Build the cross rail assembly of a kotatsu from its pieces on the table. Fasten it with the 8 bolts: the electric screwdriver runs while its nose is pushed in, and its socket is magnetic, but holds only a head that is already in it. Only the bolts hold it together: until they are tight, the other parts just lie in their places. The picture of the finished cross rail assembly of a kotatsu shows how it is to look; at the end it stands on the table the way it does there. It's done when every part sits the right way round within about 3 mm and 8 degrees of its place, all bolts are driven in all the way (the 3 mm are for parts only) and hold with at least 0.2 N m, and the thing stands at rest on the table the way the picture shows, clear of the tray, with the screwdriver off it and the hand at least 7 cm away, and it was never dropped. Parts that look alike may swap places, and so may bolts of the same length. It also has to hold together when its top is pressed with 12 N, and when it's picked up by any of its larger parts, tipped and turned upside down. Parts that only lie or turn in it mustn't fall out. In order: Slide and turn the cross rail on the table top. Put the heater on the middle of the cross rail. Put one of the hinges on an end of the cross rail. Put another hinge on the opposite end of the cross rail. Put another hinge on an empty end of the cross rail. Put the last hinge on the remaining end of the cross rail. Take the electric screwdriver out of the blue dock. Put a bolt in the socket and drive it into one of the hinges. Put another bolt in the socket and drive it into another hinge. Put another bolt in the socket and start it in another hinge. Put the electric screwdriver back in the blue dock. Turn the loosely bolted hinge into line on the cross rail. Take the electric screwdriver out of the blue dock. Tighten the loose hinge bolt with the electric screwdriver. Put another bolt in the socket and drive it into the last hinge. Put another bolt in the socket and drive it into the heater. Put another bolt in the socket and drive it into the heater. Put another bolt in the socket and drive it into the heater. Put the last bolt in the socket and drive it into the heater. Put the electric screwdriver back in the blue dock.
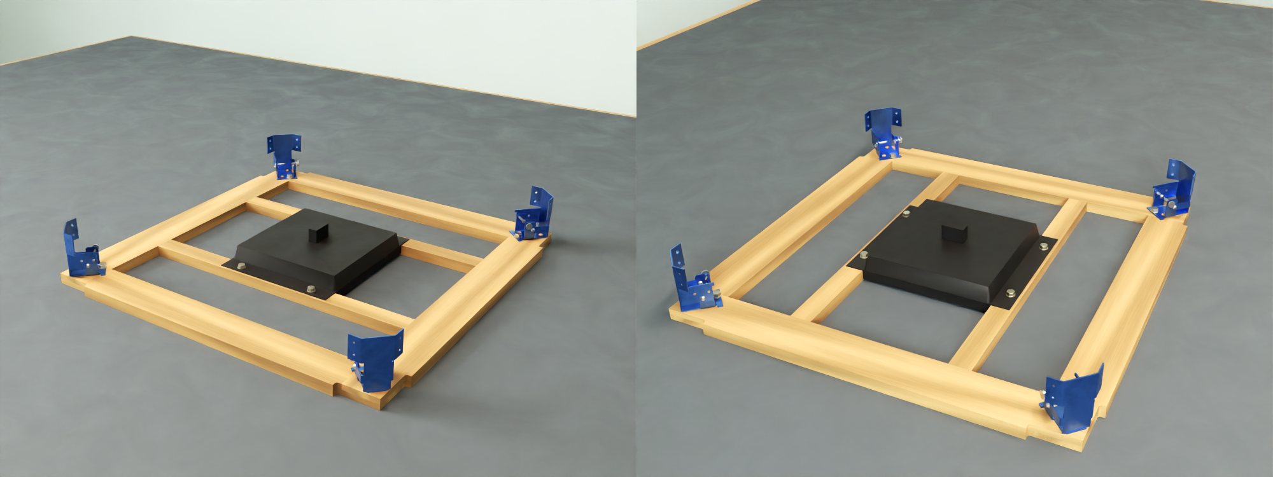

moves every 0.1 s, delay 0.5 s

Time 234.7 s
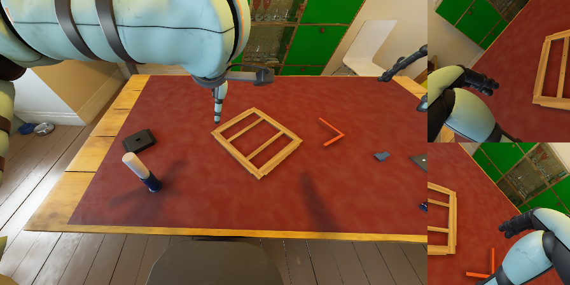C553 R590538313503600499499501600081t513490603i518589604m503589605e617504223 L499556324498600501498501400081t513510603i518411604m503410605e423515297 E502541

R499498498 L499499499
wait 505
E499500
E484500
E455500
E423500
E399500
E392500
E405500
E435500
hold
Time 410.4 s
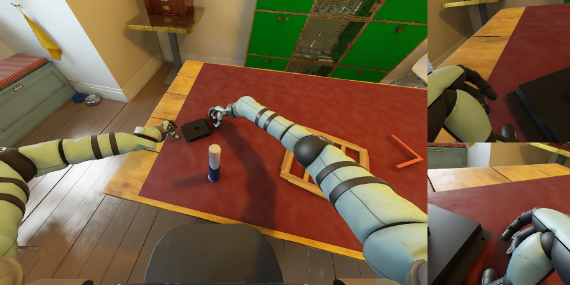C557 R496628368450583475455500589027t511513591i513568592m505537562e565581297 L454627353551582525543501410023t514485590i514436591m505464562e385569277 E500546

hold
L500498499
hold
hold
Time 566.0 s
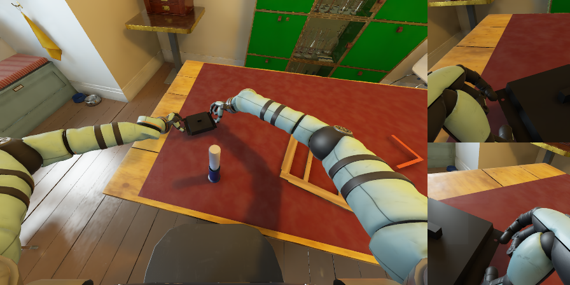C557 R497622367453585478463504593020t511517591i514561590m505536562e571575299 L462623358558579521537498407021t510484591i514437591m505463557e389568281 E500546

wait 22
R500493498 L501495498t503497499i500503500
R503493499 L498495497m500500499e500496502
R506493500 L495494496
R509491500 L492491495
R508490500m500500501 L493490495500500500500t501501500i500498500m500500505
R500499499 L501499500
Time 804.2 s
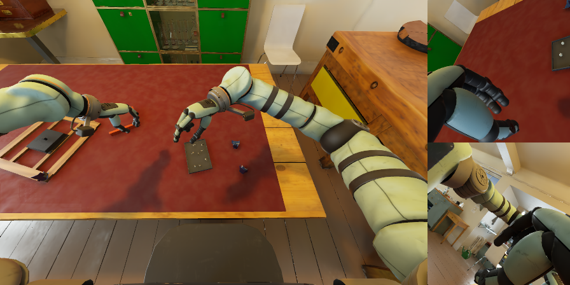C557 R480567304439563451448422464024t513514604i513565606m505537562e576571300 L430591326499600502444501417020t513477605i518445605m504444605e367541250 E500546

R505501546480532505500e508516489
R508517544478530497500e509516489
R509532538477526490500e508515488
R510544530476521483500
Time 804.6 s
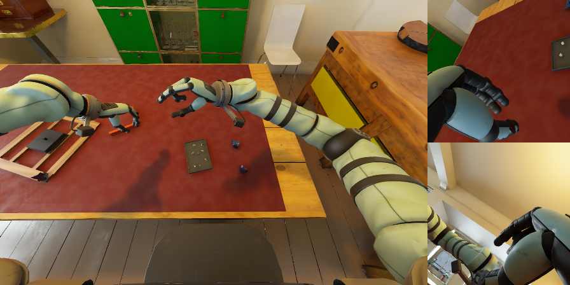C557 R475554319405524478476403502024t513514604i513565606m505537562e580576297 L430591327499600502444501417020t513477605i518445605m504444605e367541251 E500546

R514551527474516477500e505509492
R519550526474512473500e503504497
R524544522475507472500e499500501 L500498499
R527535514476502474500e497497503
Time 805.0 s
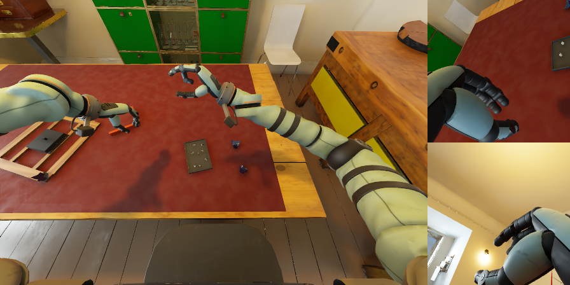C557 R477561336404527508477410538024t513514604i513565606m505537562e584582292 L430591326499600502444501417020t513477605i518445605m504444605e367541250 E500546

R527528502477496476500e497495504
R527520491479490479500e497494505
R527512483481485482500e497494505
R527505478484481486500e496494505
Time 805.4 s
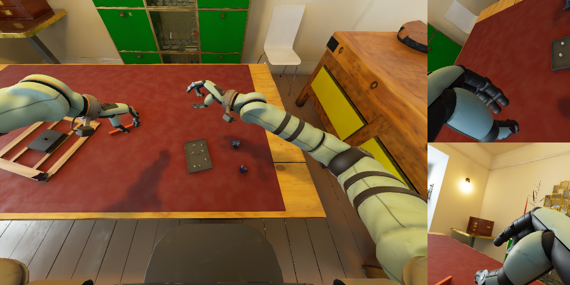C557 R485583347424565506459445572024t513514604i513565606m505537562e585584290 L429591326499600502444501417020t513477605i518445605m504444605e366541250 E500546

R526499476487479489500e496494505
R525494476489478492500e496494506
R525490478492477495500e496494506
R525489481495477498500e496494505
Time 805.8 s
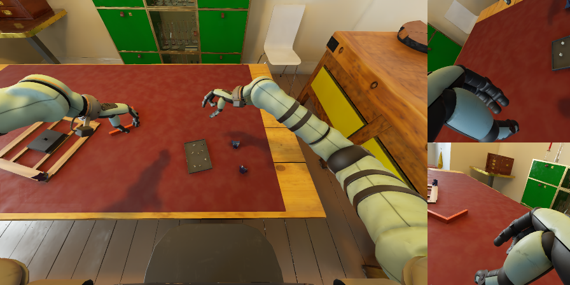C557 R497592345450582474437486576024t513514604i513565606m505537562e585583291 L429591326499600502444501417020t513477605i518445605m504444605e366541250 E500546

R524489484497478500500e496495504
R522489487499480501500e495496504
R519490490500483502500
R516492492501485502500e497496504
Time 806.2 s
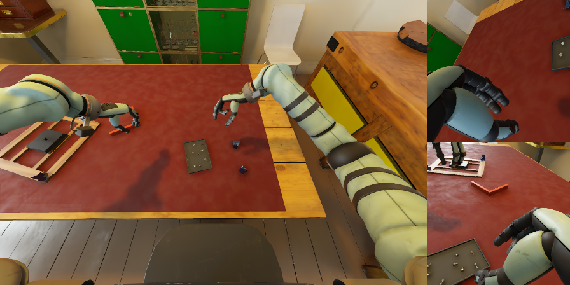C557 R509590335473581448415505552024t513514604i513565606m505537562e584581293 L429591326499600502444501417020t513477605i518445605m504444605e366541250 E500546

R514493494501488502500
R511495496501491502500e496498502
R508496497501493501500
R504497498501496501500
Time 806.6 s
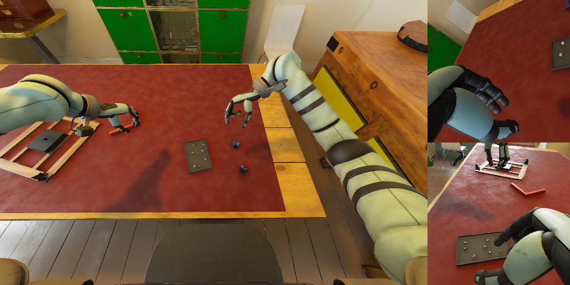C557 R519587330488580441403503524024t513514604i513565606m505537562e584579294 L429591326499600502444501417020t513477605i518445605m504444605e366541250 E500546

hold
hold
hold
hold
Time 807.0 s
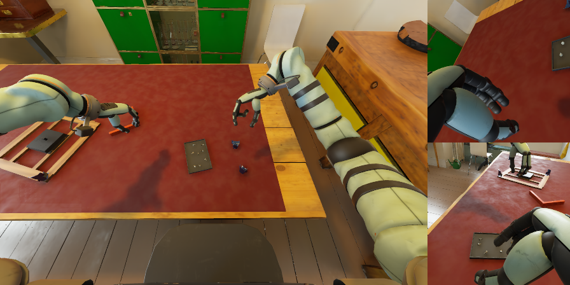C557 R523585329495581441400500509024t513514604i513565606m505537562e583579294 L429591326499600502444501417020t513477605i518445605m504444605e366541250 E500546

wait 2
R501499499
R501504501
R501510504
R501520510
R500530516
R500537520e474509505
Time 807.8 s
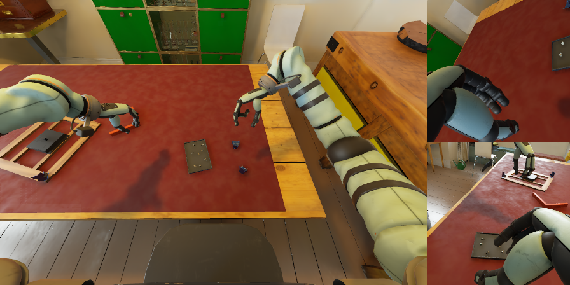C557 R524585329495581441400500508024t513514604i513565606m505537562e583579294 L429591327499600502444501417020t513477605i518445605m504444605e366541250 E500546

R499542521
R499544519
R501543514
R501538504502499499500
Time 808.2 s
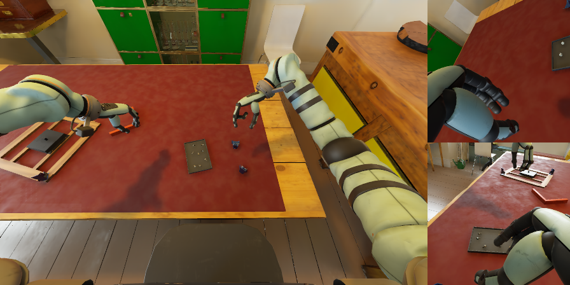C557 R524594334495581441400499508024t513514604i513565606m505537562e579581295 L429591327499600502444501417020t513477605i518445605m504444605e366541250 E500546

R501530496
R500519492
R500511491
R500505494
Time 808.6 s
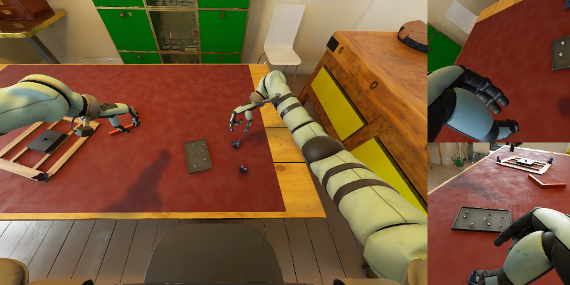C557 R523614343494580440400499508024t513514604i513565606m505537562e567582297 L429591326499600502444501417020t513477605i518445605m504444605e367541250 E500546

hold
R501498498
hold
hold
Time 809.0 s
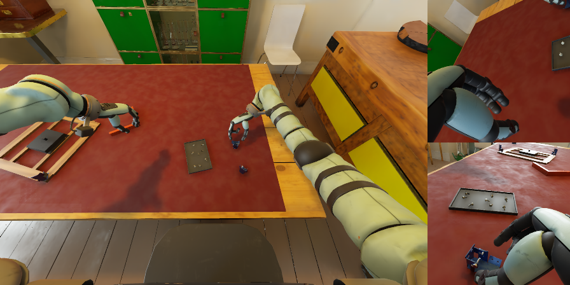C557 R523624341496581441400500507024t513514604i513565606m505537562e565587295 L429591326499600502444501417020t513477605i518445605m504444605e366541250 E500546

hold
hold
hold
hold
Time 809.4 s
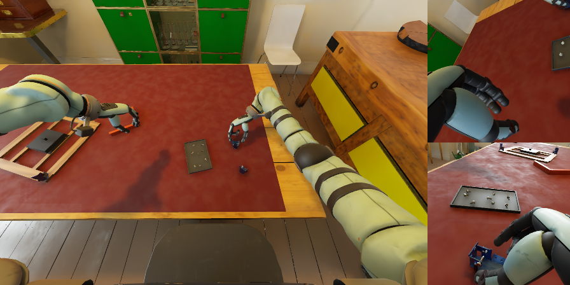C557 R523624340496581442400500507024t513514604i513565606m505537562e565587294 L429591326499600502444501417020t513477605i518445605m504444605e366541250 E500546

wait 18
R500499498
R499502495500501500500
R499504493
R500505493500500501500
R500505493500500501500
R500504493
R500502495
R500500497
R501499498
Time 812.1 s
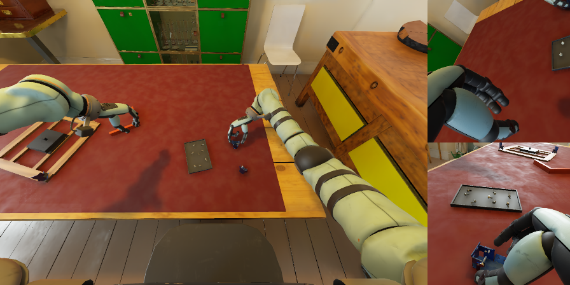C557 R523626338495581442400500508024t513514604i513565606m505537562e566590292 L429591326499600502444501417020t513477605i518445605m504444605e366541250 E500546

hold
hold
hold
Rt500505501i500495500
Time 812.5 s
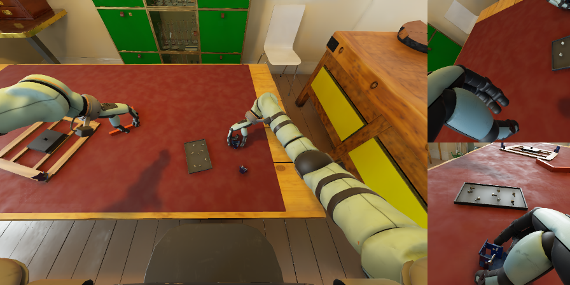C557 R522628337495581442400499508024t513514604i513565606m505537562e567592291 L429591326499600502444501417020t513477605i518445605m504444605e366541250 E500546

hold
Rt500505500i500494500
Rt500506500i500494500
Rt500506500i500494500
Rt500505500i500494500
Rt500505500i500494500
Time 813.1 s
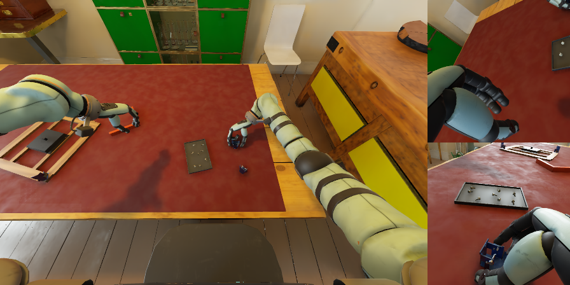C557 R522628336495581441400499508020t513517605i513561606m505537562e567592291 L429591326499600502444501417020t513477605i518445605m504444605e366541250 E500546

Rt500503499i500496499
Rt500508497i501492497m500500499
Rt501513496i502487495m500500497
Rt501514496i502487496
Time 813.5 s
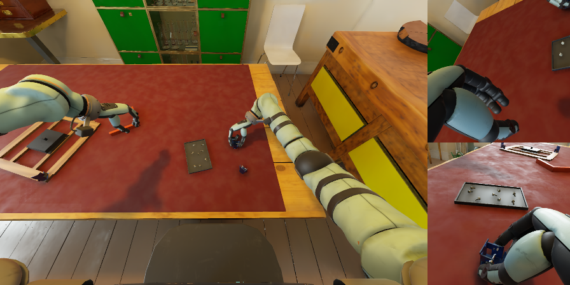C557 R522628336495581441400499508011t513523605i513556606m505537562e567592291 L429591326499600502444501417020t513477605i518445605m504444605e366541250 E500546

Ri502487496m500500497
Rm500500497
hold
Rm500500497
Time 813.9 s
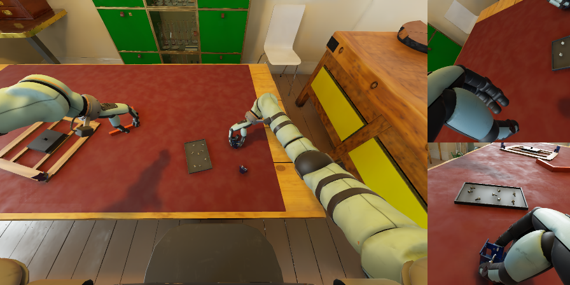C557 R522628336495581441400499508009t513524604i513554605m505537561e567592291 L429591326499600502444501417020t513477605i518445605m504444605e366541250 E500546

hold
Rm500500497
hold
Rm500500498
Rm500501498
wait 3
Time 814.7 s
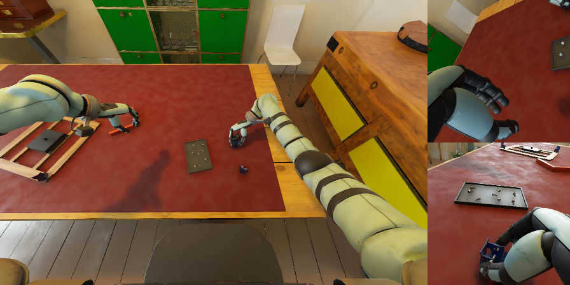C557 R522628336495581441400499508009t513524604i513553605m506537554e567592291 L429591326499600502444501417020t513477605i518445605m504444605e366541250 E500546

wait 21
R500494498
R500489498
R501485499
R501480499
R501474499
R501472499
R501477499
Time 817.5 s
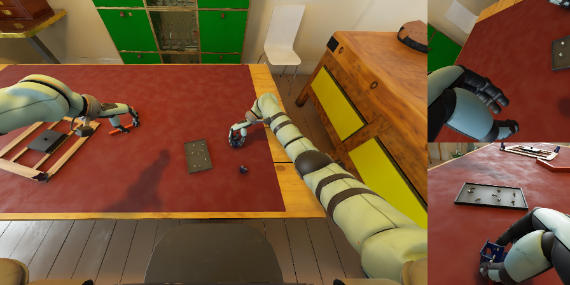C557 R522627336495581442400499508009t513524604i513553605m506538553e568592291 L429591326499600502444501417020t513477605i518445605m504444605e366541250 E500546

R500485498
R500492498
R501497499
hold
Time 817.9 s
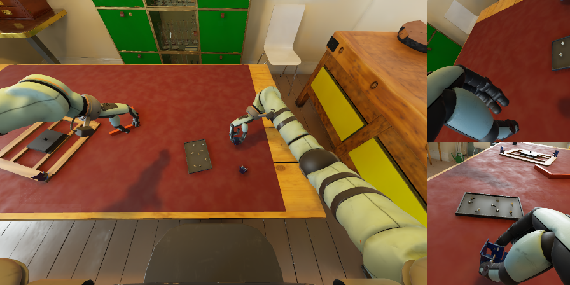C557 R522618336495581442400500508009t513524604i513553605m506538553e571589292 L429591326499600502444501417020t513477605i518445605m504444605e366541250 E500546

hold
hold
hold
hold
